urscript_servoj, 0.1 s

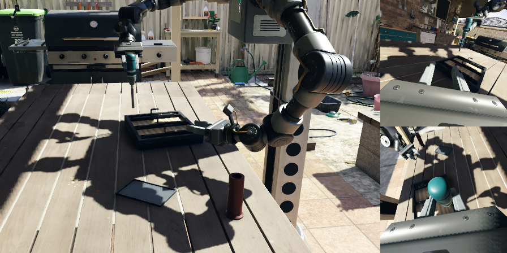R joints 85 24 -106 86 -31 27 -120, 540 -4 260, -16 75 -64, 98 20 -1, 36. L joints -22 60 -55 103 45 31 -140, 312 322 132, 81 -58 -2, -58 -81 0, 40. Torso joints 839. Base. Camera 407 1458 543, -7 -94 -34, -100 7 2
servoj([1.4856, 0.4233, -1.8446, 1.5083, -0.5342, 0.4668, -2.0941]) # right
rq_move(172) # right
servoj([-0.3760, 1.0489, -0.9676, 1.7981, 0.7843, 0.5477, -2.4470]) # left
rq_move(161) # left
set_torso([0.839])
set_base([0.000, 0.000, 0.0000])

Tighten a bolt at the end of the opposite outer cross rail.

servoj([1.4674, 0.3384, -1.8173, 1.5209, -0.5281, 0.3817, -2.0380]) # right
rq_move(194) # right
servoj([-0.3767, 1.0491, -0.9678, 1.7988, 0.7849, 0.5479, -2.4480]) # left
set_base([0.000, 0.000, -0.0001])
